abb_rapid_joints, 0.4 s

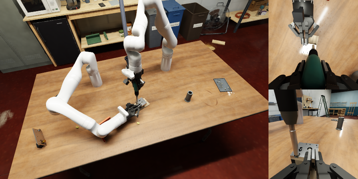R joints -30 96 -65 82 2 63 113, 444 -52 63, -47 86 -18, 88 48 0, 6. L joints 69 32 35 83 -19 71 -153, 394 -47 230, 1 -1 -100, -86 -50 0, 36. Camera 1001 -186 923, -64 13 -76, 26 96 -5
T_ROB_R: MoveAbsJ [-30.4,96.3,-65.4,81.7,2.5,63.1,113.0], vmax, fine, tool0;
T_ROB_R: g_MoveTo 6.5;
T_ROB_L: MoveAbsJ [69.4,31.9,35.1,82.7,-19.1,70.9,-152.5], vmax, fine, tool0;
T_ROB_L: g_MoveTo 36.0;

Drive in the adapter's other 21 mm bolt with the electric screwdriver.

T_ROB_R: MoveAbsJ [-30.3,96.3,-65.1,81.8,2.8,62.6,113.1], vmax, fine, tool0;
T_ROB_R: g_MoveTo 8.2;
T_ROB_L: MoveAbsJ [69.5,31.9,35.0,83.5,-19.3,69.7,-152.3], vmax, fine, tool0;
T_ROB_L: g_MoveTo 0.2;
